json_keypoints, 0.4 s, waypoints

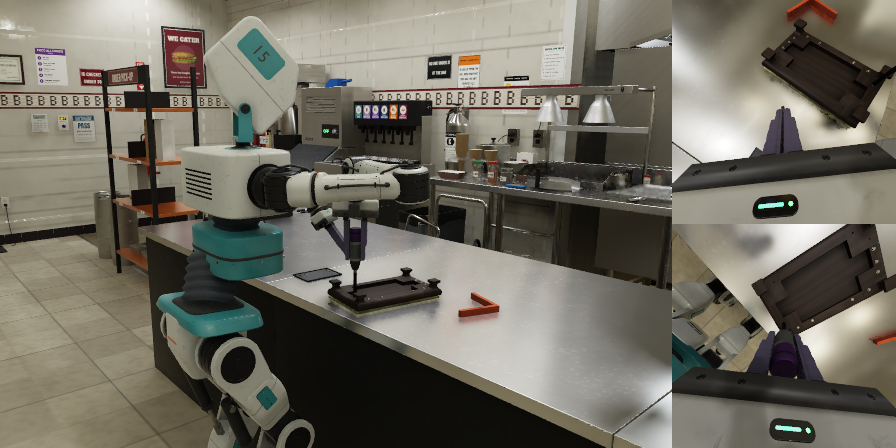R 335 -166 163, 0 0 -100, 71 -71 0, 33. L 479 50 105, 33 -52 -79, -78 -62 9, 2. Base. Camera -668 -1424 588, 58 79 -20, 80 -60 0
{"right": {"points": [335.5, -166.4, 283.2, 316.6, -147.6, 163.2, 354.3, -185.0, 163.2]}, "left": {"points": [439.2, 112.5, 199.4, 470.2, 43.2, 105.8, 487.0, 56.6, 104.0]}, "base": [0.0, 0.0, 0.000]}

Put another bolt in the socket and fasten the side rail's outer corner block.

{"right": {"points": [335.8, -167.0, 278.3, 328.4, -159.4, 158.4, 342.7, -173.7, 158.3]}, "left": {"points": [450.0, 105.0, 204.0, 474.0, 31.6, 111.6, 492.0, 40.4, 111.5]}, "base": [0.9, 0.0, 0.000]}
